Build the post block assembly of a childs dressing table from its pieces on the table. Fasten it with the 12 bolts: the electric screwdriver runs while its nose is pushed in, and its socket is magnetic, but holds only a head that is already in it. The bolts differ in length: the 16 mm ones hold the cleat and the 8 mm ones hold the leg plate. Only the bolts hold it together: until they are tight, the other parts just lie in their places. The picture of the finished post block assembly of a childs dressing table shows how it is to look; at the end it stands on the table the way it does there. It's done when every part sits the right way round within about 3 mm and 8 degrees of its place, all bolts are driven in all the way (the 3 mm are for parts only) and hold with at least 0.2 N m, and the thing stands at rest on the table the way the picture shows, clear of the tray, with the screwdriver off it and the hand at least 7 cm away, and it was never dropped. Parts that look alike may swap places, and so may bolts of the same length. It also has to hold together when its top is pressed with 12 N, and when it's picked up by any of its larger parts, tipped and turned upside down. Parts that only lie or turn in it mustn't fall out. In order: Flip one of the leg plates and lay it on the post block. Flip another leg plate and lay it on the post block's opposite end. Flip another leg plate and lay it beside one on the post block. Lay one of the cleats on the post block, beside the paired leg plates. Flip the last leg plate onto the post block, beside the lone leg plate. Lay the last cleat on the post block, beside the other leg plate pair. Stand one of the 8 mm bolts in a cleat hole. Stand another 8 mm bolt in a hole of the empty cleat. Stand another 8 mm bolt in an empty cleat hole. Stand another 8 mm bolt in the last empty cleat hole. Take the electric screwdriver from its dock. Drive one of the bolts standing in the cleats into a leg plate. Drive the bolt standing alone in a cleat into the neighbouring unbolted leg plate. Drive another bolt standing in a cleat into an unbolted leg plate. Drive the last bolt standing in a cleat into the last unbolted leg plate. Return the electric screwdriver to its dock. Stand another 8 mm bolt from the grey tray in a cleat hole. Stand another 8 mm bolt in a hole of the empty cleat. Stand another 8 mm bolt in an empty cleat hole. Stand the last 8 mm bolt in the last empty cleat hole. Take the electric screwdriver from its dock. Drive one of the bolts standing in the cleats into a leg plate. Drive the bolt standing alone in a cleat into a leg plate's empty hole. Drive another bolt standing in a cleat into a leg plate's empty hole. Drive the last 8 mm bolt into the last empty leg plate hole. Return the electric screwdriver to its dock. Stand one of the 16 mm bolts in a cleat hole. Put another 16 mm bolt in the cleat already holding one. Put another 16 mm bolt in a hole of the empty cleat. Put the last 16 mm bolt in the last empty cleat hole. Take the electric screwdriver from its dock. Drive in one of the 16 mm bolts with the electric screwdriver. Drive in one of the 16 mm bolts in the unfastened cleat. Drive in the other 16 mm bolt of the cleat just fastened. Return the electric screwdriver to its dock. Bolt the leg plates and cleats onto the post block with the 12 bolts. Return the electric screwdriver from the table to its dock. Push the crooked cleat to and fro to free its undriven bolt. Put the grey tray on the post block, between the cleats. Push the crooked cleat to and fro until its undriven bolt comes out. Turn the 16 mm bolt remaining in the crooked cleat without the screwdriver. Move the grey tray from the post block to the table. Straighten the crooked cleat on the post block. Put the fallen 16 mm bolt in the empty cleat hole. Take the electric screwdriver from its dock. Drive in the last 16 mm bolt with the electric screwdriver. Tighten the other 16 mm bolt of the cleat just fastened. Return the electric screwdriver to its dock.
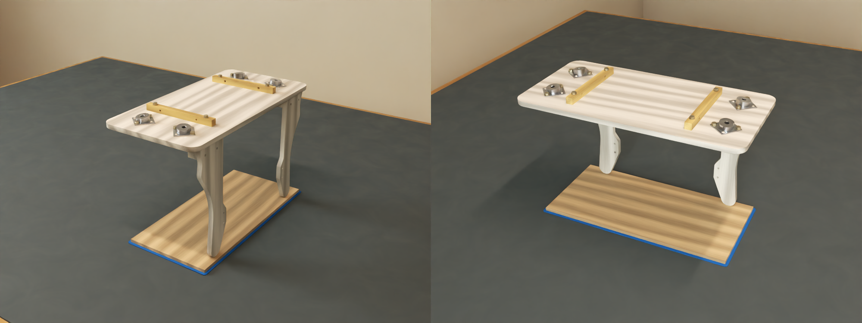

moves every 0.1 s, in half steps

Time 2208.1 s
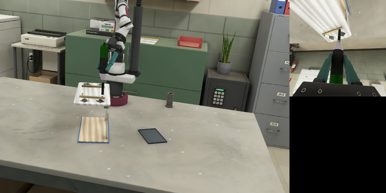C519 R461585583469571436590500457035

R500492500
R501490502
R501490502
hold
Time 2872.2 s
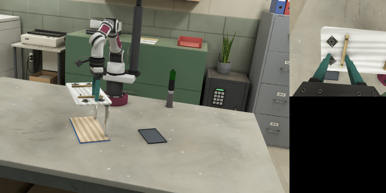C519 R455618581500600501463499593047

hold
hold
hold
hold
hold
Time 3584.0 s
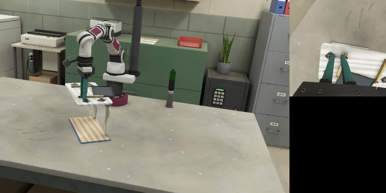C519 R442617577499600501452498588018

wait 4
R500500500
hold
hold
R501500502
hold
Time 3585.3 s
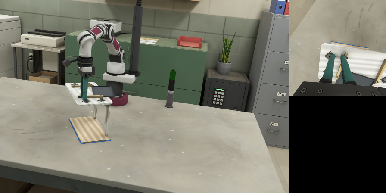C519 R442617577499600501452498588019

hold
hold
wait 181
R500500500
hold
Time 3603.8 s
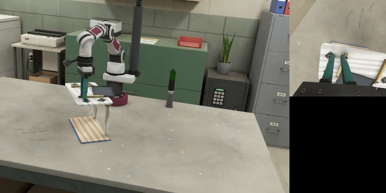C519 R443617577499600501452499588019

hold
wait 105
R500500500500500500491
hold
hold
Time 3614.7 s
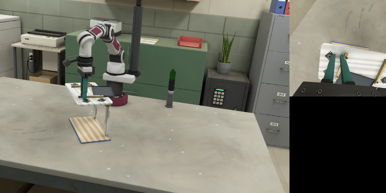C519 R443617577499600501452499588010

hold
hold
hold
R500494500
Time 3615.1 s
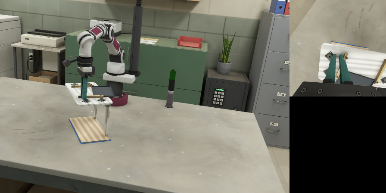C519 R443617577499600501452499588009

R500486500
R498480501
R498480501
R502484496500504500500
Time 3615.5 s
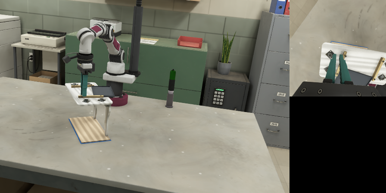C519 R442613577499600501452499588009

R506490491500510500500
R506496491500512500540
R502500493500508500540
R500502497500502500540
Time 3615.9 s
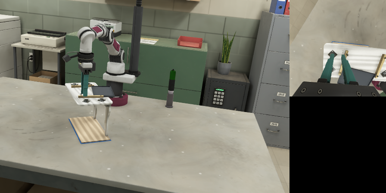C519 R443612575499600501458499591031

R500500500500500500540
R500500500500500500540
R500500500500500500530
hold
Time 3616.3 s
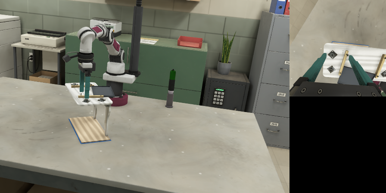C519 R443612575499600501458499591079

hold
R500504500
R500514500
R500520500
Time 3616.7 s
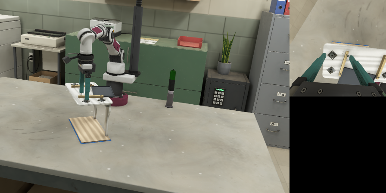C519 R443614575499600501458499591079

R500520500
R499516498
R499512498
R500508500
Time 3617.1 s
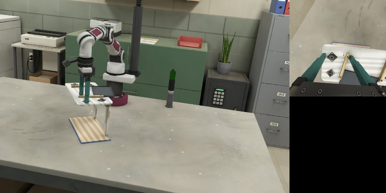C519 R443617575499600501458499591079

hold
hold
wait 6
R500500500500500500492
hold
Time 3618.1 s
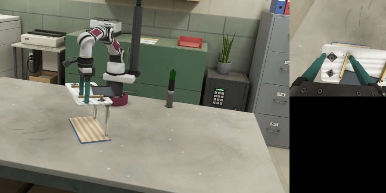C519 R443618575499600501458499591074

hold
hold
R500500497500500500481
hold
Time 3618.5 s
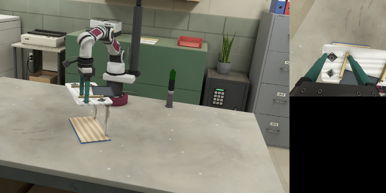C519 R443617575499600500458499591066

R498502501
R500502500
hold
R500500500500498500500
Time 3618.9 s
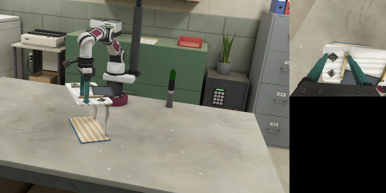C519 R444618575499600501458499591065

R499500498
hold
hold
hold
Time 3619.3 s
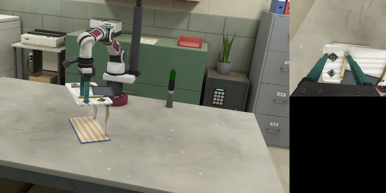C519 R444618575499600501458499591065

hold
hold
hold
hold
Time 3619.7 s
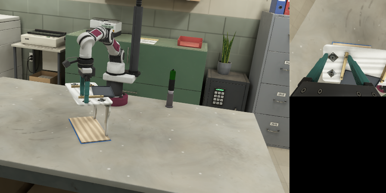C519 R444618575499600501459499591065

hold
hold
hold
hold
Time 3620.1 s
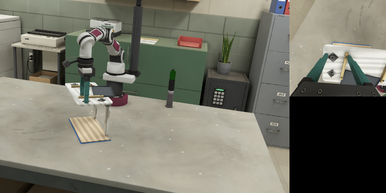C519 R444618575499600501459499591065

hold
hold
hold
hold
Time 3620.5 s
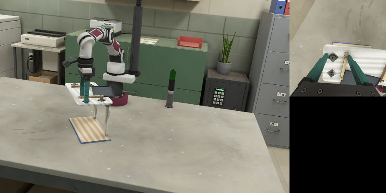C519 R444618575499600501459499591065

hold
hold
hold
hold
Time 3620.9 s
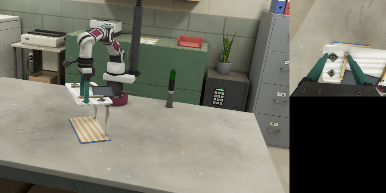C519 R444618575499600501459499591065

hold
hold
hold
hold
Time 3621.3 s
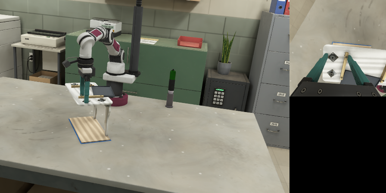C519 R444618575499600501459499591065

hold
hold
hold
hold
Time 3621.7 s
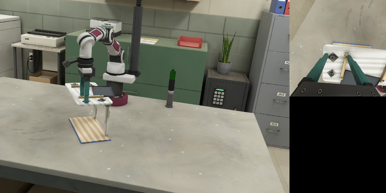C519 R444618575500600501459499591065

hold
hold
hold
hold
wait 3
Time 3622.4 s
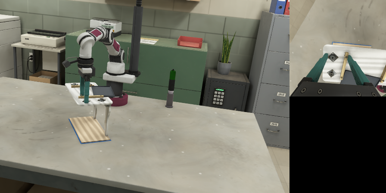C519 R444618575500600501459499591065

hold
hold
hold
hold
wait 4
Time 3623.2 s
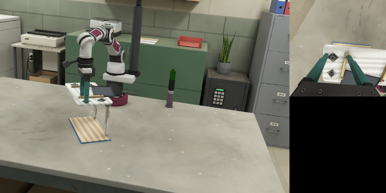C519 R444618575500600501459499591065

hold
hold
hold
hold
